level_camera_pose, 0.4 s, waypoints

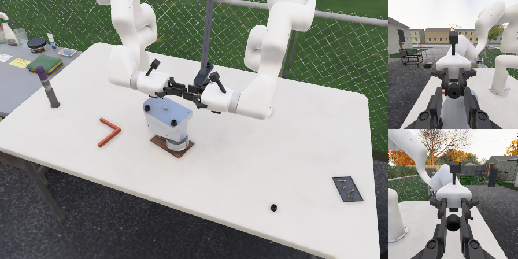R -63 679 891, 94 0 -34, -34 0 -94, 21. L -9 679 869, -94 0 34, 34 0 94, 36. Camera 1010, 0 71 71, 100 0 0
R484670473594500466466500406021 L498670467406500534534500594036

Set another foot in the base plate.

R484670473594500466466500406000 L506670464
